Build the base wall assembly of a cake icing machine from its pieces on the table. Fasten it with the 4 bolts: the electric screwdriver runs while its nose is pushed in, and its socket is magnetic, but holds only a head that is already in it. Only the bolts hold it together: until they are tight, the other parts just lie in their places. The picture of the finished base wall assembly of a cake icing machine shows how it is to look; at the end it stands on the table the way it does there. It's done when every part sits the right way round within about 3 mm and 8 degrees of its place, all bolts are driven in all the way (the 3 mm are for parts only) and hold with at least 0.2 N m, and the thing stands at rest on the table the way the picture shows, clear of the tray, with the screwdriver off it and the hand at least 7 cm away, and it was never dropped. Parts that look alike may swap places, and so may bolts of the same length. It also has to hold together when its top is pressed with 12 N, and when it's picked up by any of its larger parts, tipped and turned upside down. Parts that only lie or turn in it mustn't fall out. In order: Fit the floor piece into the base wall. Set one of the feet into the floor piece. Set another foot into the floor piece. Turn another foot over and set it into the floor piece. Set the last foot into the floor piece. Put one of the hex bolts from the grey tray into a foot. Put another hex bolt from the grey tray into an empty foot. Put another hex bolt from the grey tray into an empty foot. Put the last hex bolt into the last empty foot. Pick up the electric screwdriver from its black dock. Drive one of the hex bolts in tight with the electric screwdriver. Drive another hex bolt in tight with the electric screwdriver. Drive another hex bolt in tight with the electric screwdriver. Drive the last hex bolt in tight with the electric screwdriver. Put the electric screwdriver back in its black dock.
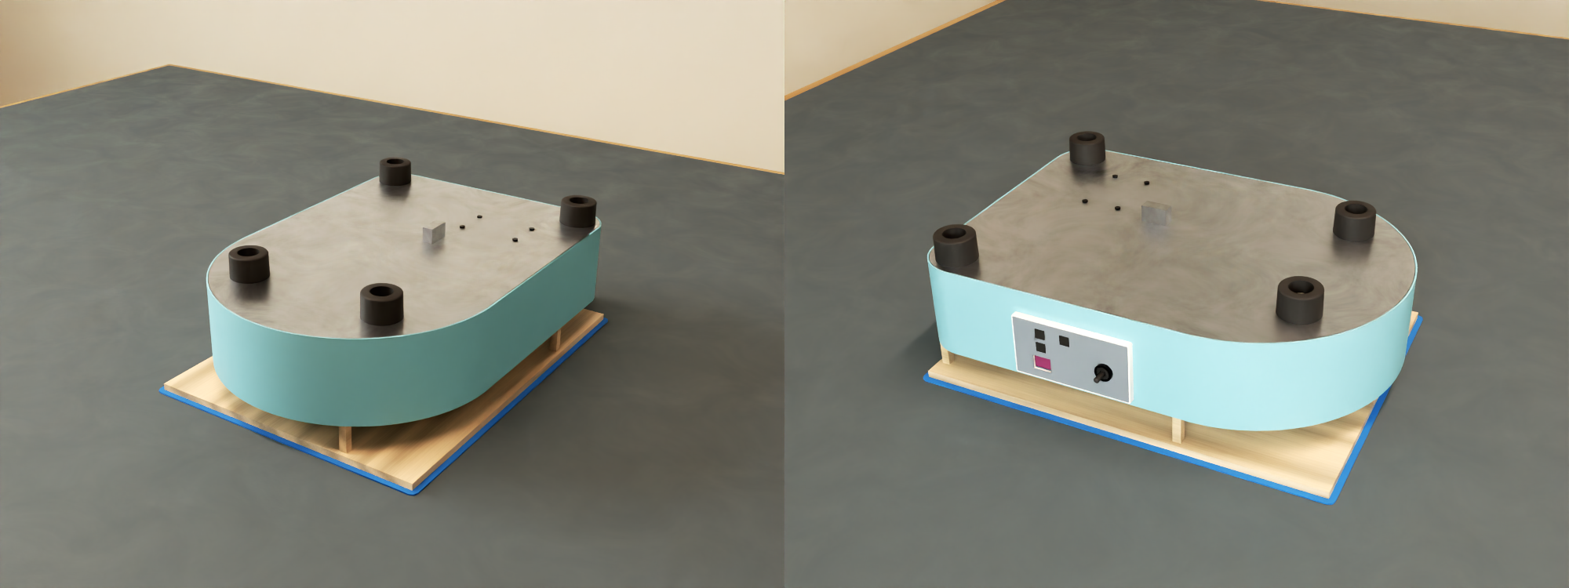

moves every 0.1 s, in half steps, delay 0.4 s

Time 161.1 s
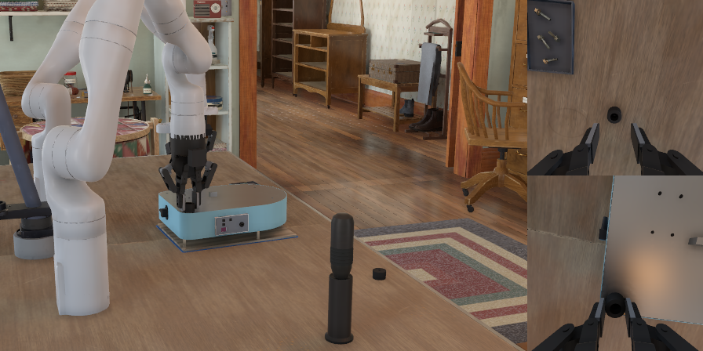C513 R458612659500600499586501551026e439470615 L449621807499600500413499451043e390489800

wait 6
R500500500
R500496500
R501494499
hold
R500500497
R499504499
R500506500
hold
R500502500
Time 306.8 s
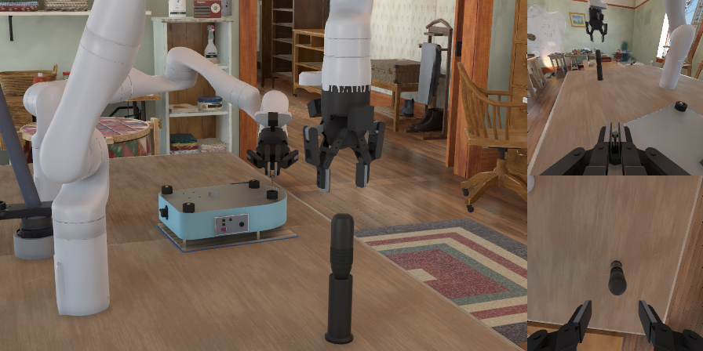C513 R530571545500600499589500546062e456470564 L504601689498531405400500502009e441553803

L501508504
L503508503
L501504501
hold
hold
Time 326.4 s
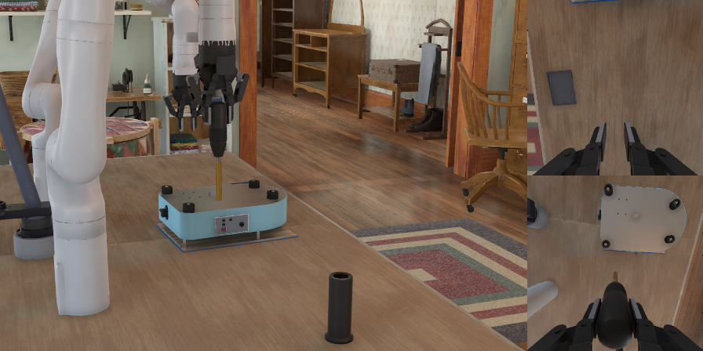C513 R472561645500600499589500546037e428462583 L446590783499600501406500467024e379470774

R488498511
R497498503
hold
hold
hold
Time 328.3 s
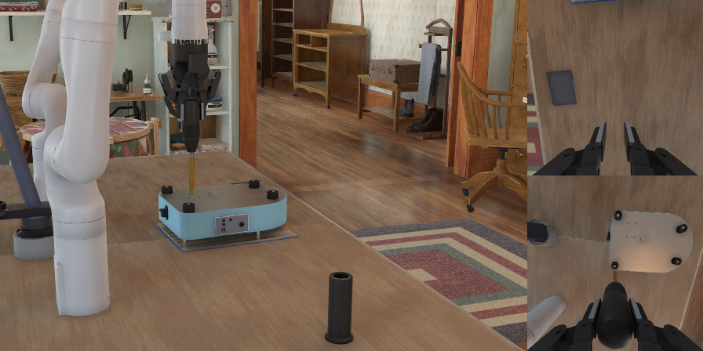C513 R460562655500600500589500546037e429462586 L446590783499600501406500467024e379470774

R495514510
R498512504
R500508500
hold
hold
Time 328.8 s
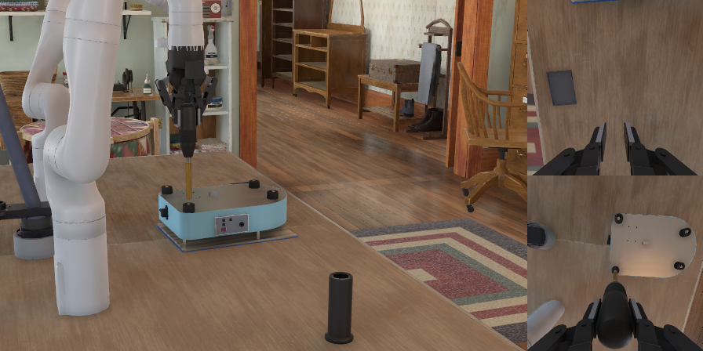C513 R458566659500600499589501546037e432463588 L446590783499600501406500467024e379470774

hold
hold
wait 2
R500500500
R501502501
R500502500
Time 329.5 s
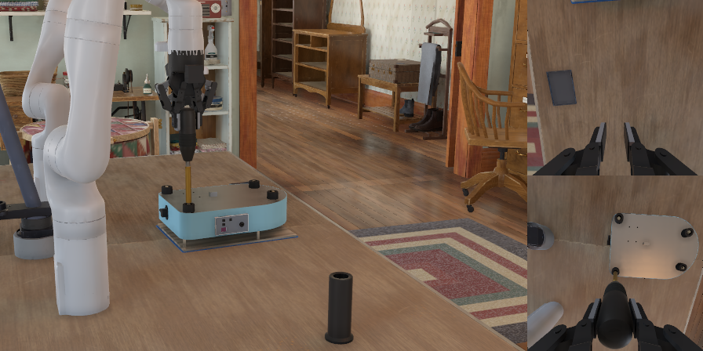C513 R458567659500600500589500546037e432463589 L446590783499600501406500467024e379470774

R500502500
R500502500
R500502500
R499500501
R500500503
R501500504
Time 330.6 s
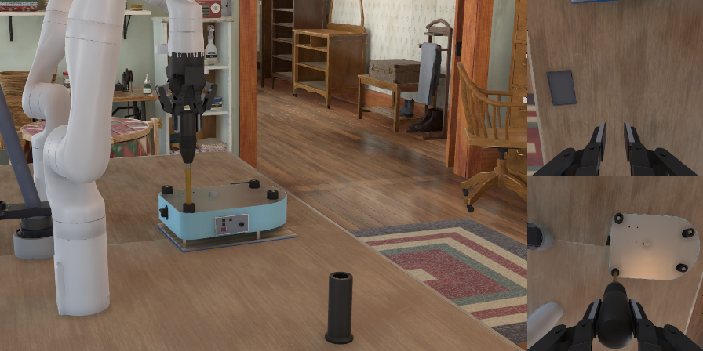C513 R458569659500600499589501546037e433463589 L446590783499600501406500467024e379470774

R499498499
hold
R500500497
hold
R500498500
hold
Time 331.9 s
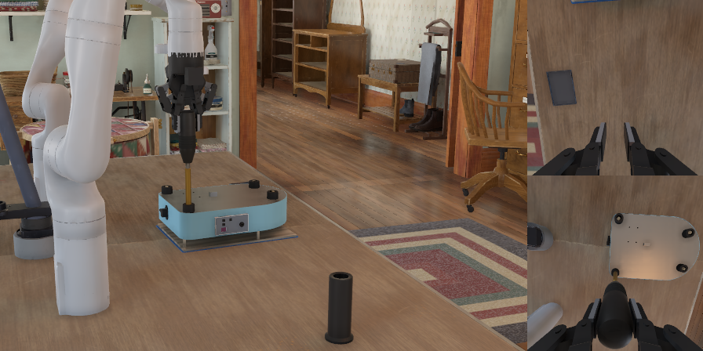C513 R458569659500600500589500546037e433463589 L446590783499600501406500467024e379470774

R500514500
R500514500
R500516500
hold
hold
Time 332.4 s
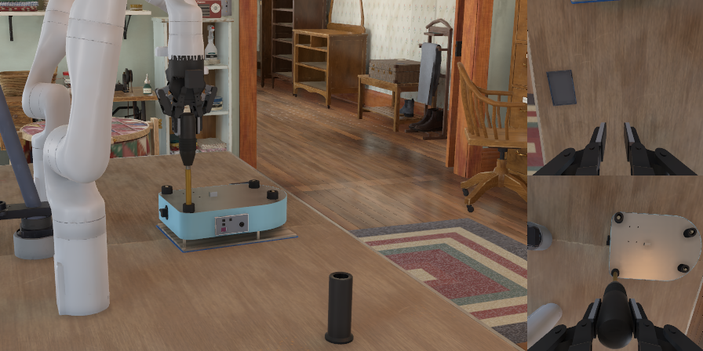C513 R458570659500600499589501546037e434463590 L446590783499600501406500467024e379470774

hold
hold
hold
R500516500
hold
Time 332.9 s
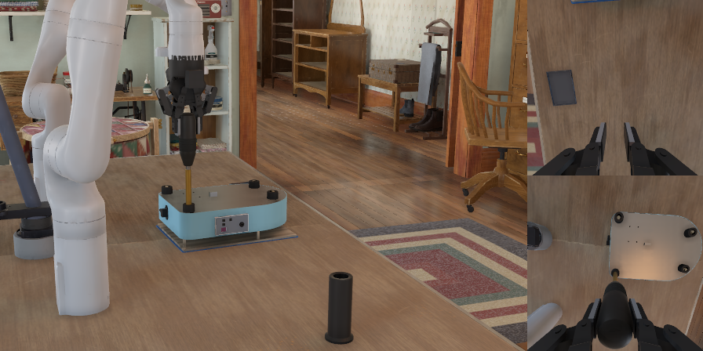C513 R458570660500600499589501546037e434463590 L446590783499600501406500467024e379470774

hold
R499516499
hold
hold
hold
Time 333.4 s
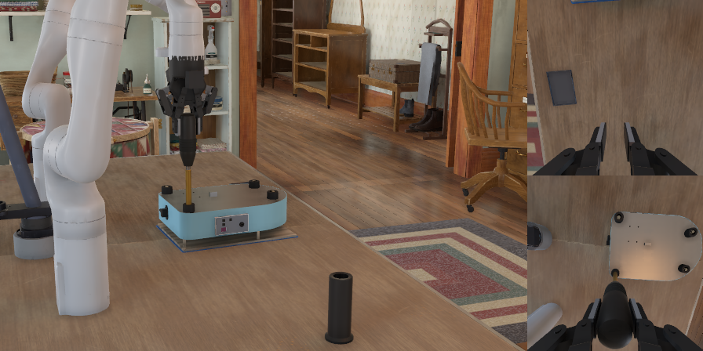C513 R458570660500600499589501546037e435463591 L446590783499600501406500467024e379470774

hold
hold
hold
hold
hold
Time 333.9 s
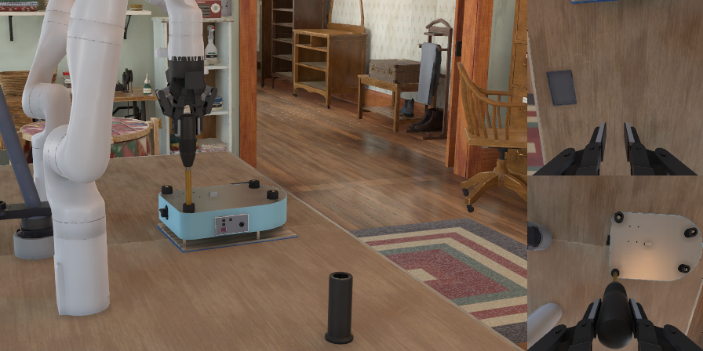C513 R458571660500600499589501546037e434463590 L446590783499600501406500467024e379470774

hold
hold
hold
hold
hold
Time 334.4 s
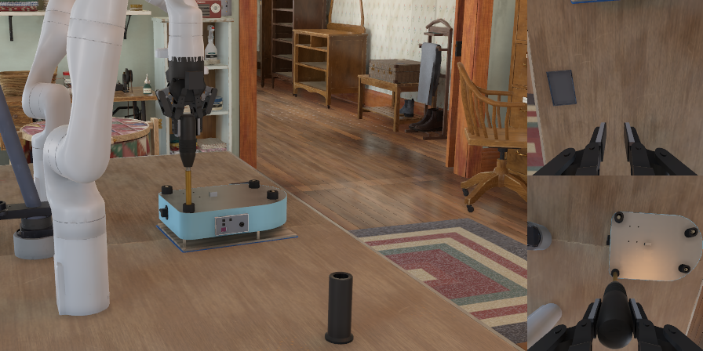C513 R458571660500600499589501546037e434463590 L446590783499600501406500467024e379470774

R500514500
R500516500
R500518500
hold
hold
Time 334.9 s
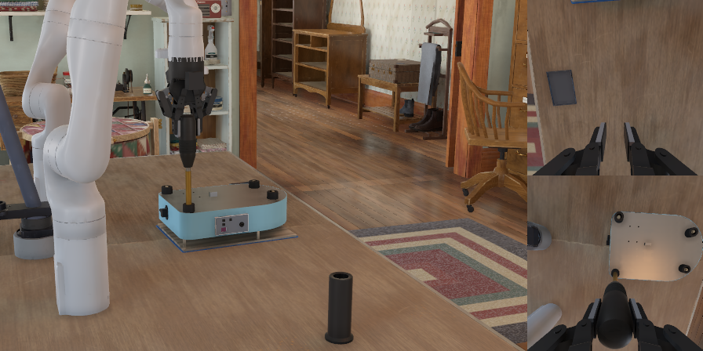C513 R458571660500600499589501546037e434463591 L446590783499600501406500467024e379470774

R499518499
hold
hold
hold
hold
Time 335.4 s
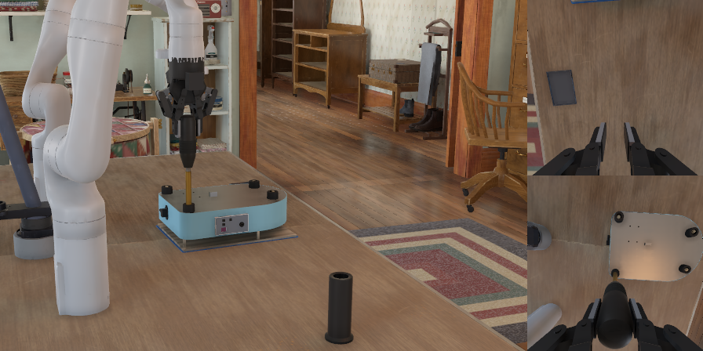C513 R458571660500600499589501546037e435463591 L446590783499600501406500467024e379470774

R500518500
hold
hold
R499518499
hold
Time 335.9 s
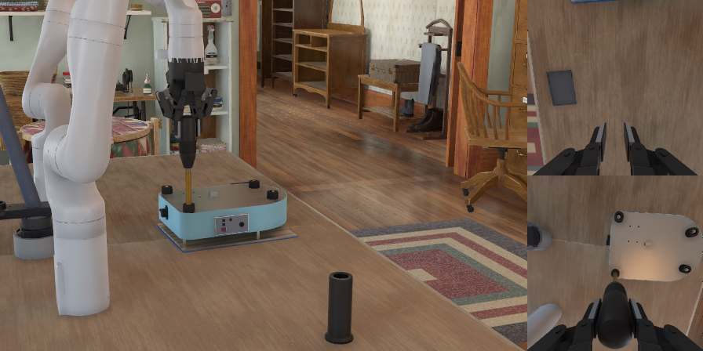C513 R458572660500600499589501546037e435463591 L446590783499600501406500467024e379470774

hold
hold
hold
hold
hold
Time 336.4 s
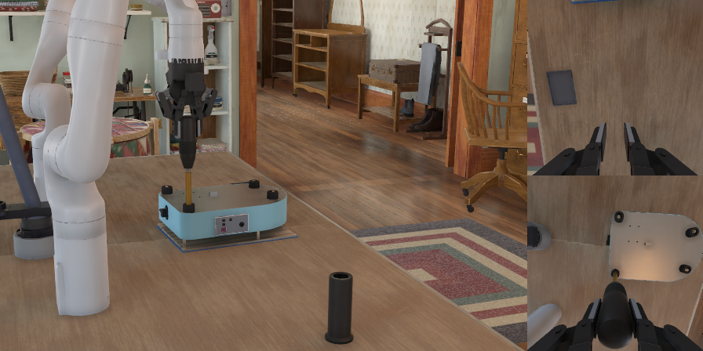C513 R458572660500600499589501546037e435463591 L446590783499600501406500467024e379470774

R499518499
hold
hold
hold
hold
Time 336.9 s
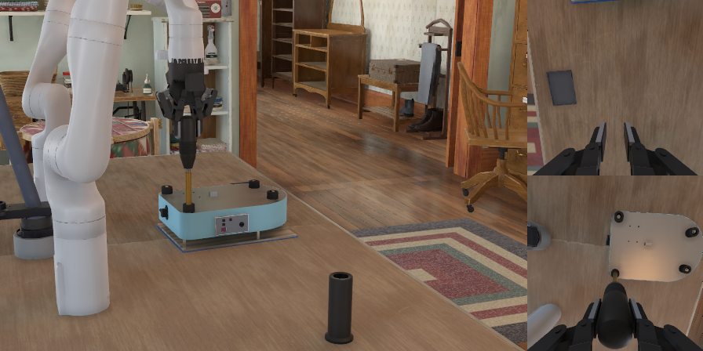C513 R458572660500600499589501546037e435463591 L446590783499600501406500467024e379470774

hold
hold
hold
hold
hold
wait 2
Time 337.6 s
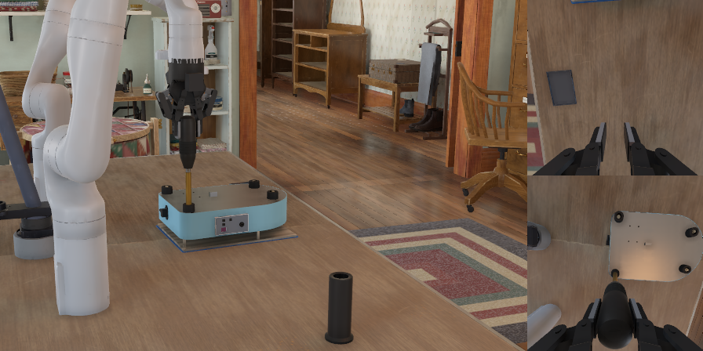C513 R458572660500600499589501546037e435463591 L446590783499600501406500467024e379470774

hold
hold
hold
hold
hold
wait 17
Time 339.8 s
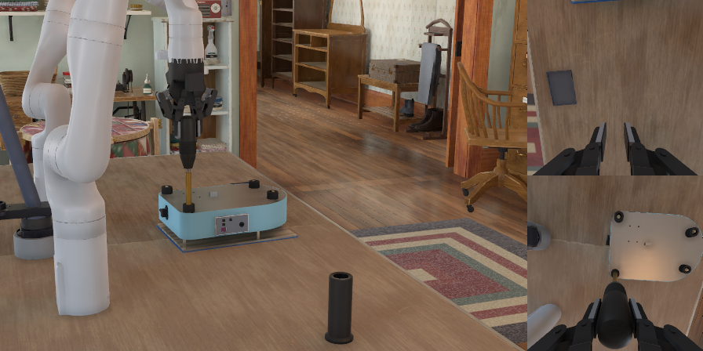C513 R458572660500600499589501546037e435463591 L446590783499600501406500467024e379470774

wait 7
R499512499
R499498499
R499482499
R500466500
R497458508
R489466529
R479480548
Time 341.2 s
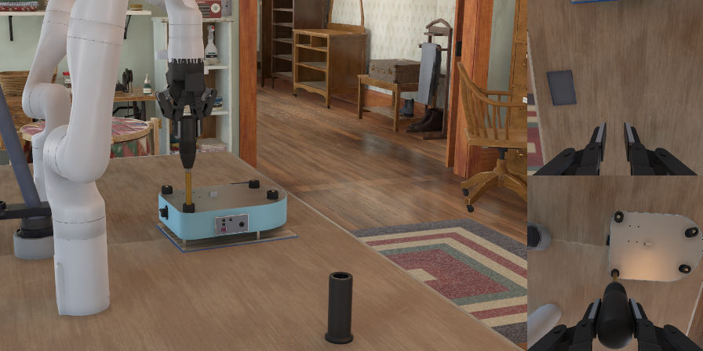C513 R458571659500600499589500546037e434463590 L446590783499600501406500467024e379470774

R471488566
R468492575
R466496579
R468494578
R468494575
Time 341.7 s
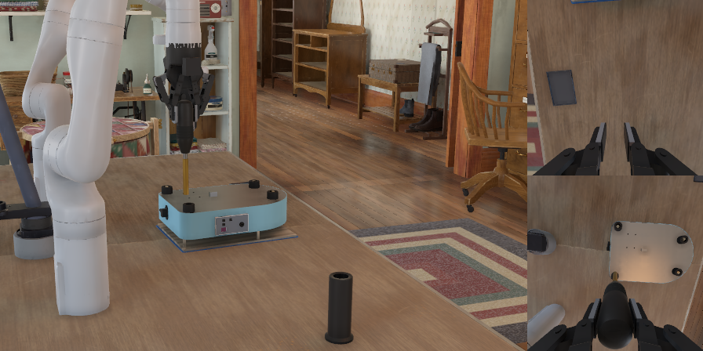C513 R455563667500600499589500546037e437464595 L446590783499600501406500467024e379470774

R471492566
R479494554
R488496535
R495498515
hold
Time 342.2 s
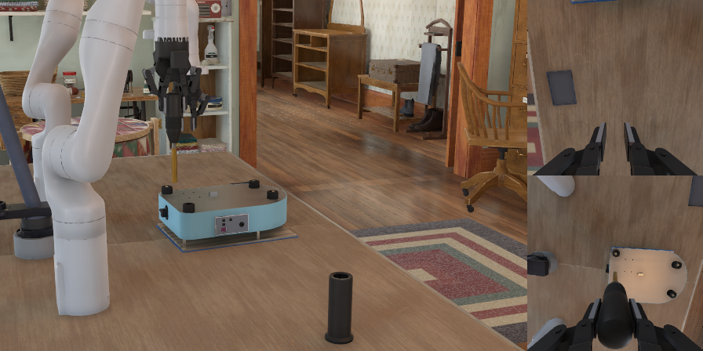C513 R446562687500600499589501546037e442470612 L446590783499600501406500467024e379470774

hold
hold
hold
R500498500
hold
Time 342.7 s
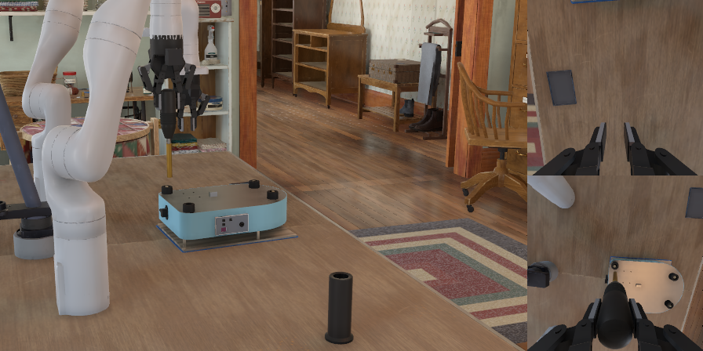C513 R444562694500600499589500546037e443471616 L446590783499600501406500467024e379470774

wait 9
R495504507
R491512517
R488516519
R489516515
R492512510
R500514503
R501508501
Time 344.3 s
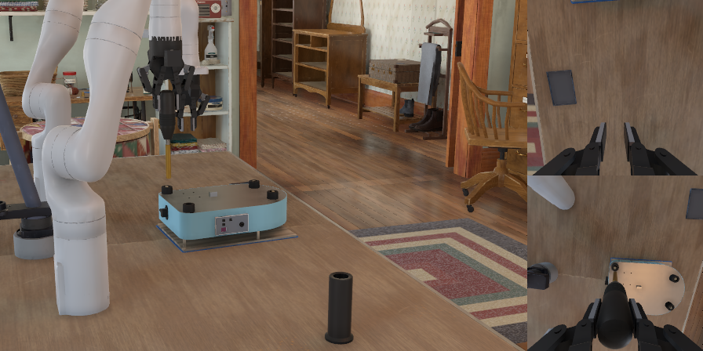C513 R442564696500600499589501546037e443473619 L446590783499600501406500467024e379470774

R500502500
hold
hold
hold
hold
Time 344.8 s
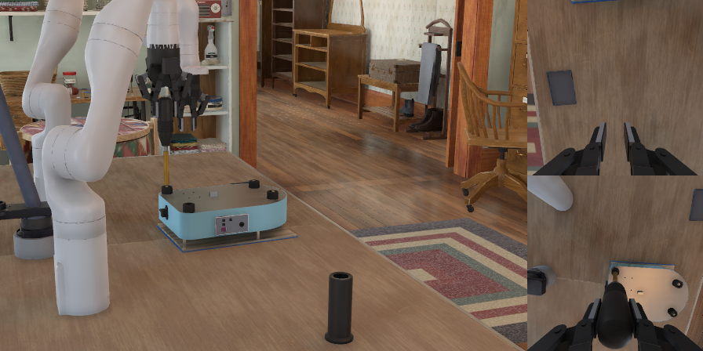C513 R441567697500600499589501546037e443473620 L446590783499600501406500467024e379470774

hold
R501500499
R500502497
R500504497
R500502500
R501502501
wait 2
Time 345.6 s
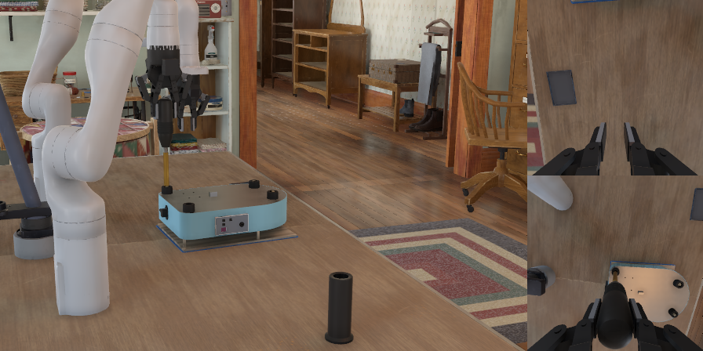C513 R441568697500600500589500546037e443473620 L446590783499600501406500467024e379470774

R500500503
R500500506
hold
R500496503
hold
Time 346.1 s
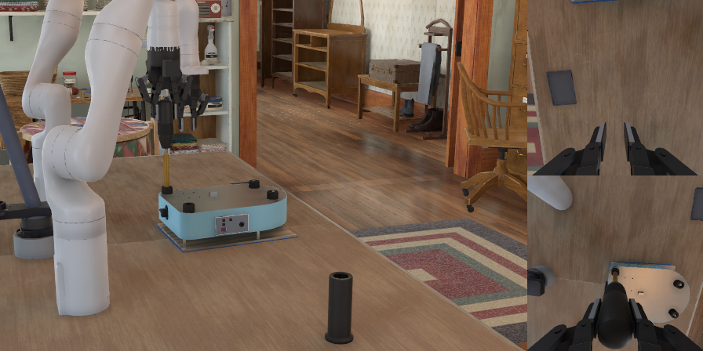C513 R441568697500600500589500546037e443473620 L446590783499600501406500467024e379470774

R500496500
hold
R499498499
hold
hold
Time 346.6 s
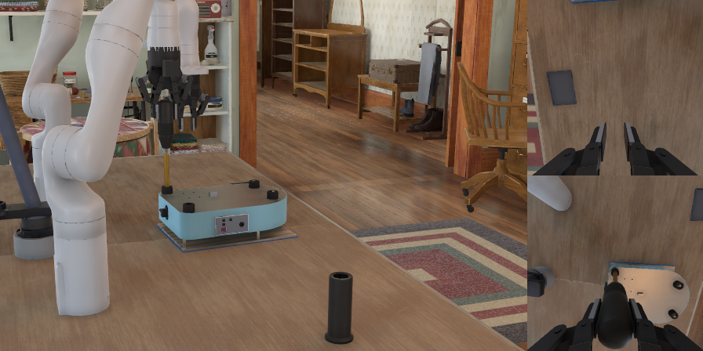C513 R441569698500600499589501546037e444474621 L446590783499600501406500467024e379470774

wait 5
R501502499
R501508499
R500512500
R500516500
R500518500
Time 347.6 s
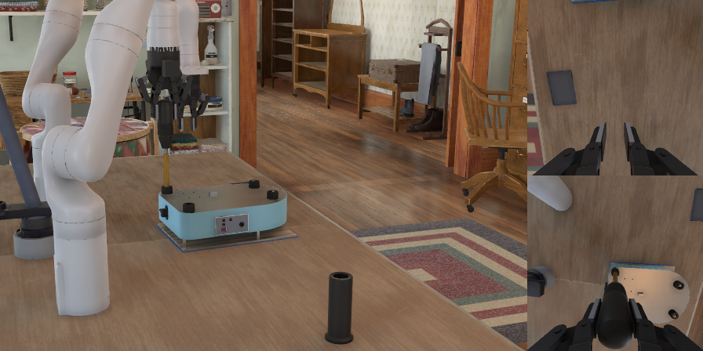C513 R441569698500600500589500546037e444474621 L446590783499600501406500467024e379470774

R500518500
R500518500
R500520500
hold
R500522500
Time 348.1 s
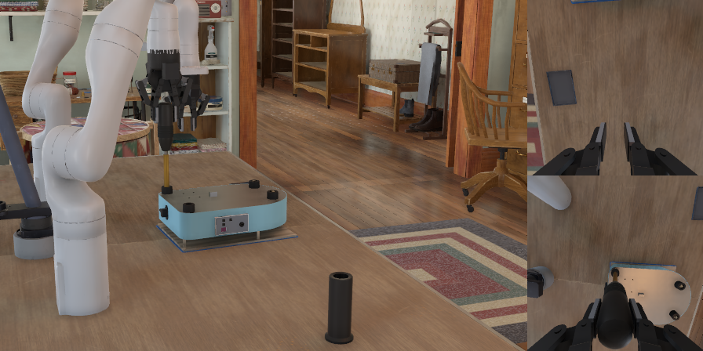C513 R441570698500600499589501546037e444474621 L446590783499600501406500467024e379470774

hold
hold
R501522499
hold
hold
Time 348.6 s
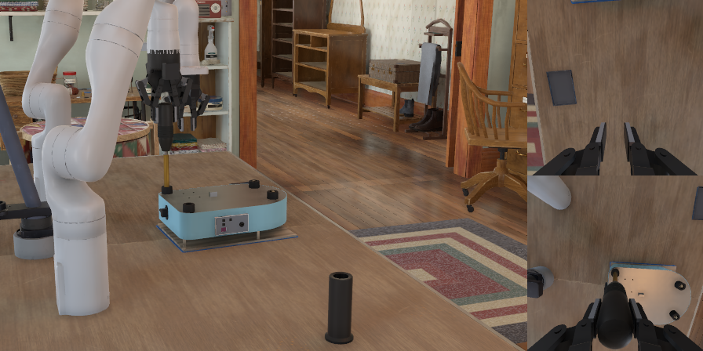C513 R441570698500600499589501546037e444474621 L446590783499600501406500467024e379470774

R500522500
hold
hold
hold
hold
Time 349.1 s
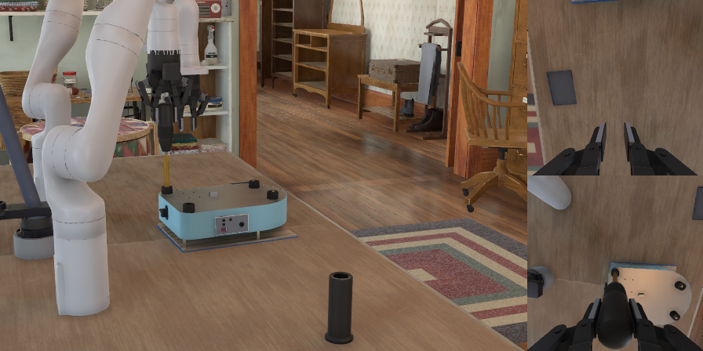C513 R441570698500600499589501546037e444474621 L446590783499600501406500467024e379470774

hold
hold
hold
Re494500503
hold
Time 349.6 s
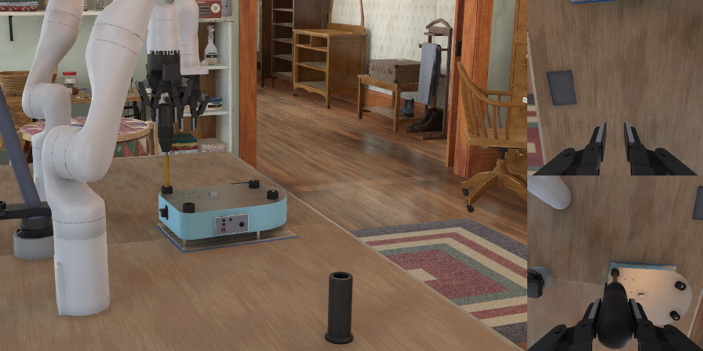C513 R441571698500600499589501546037e444474622 L446590783499600501406500467024e379470774

hold
hold
hold
hold
hold
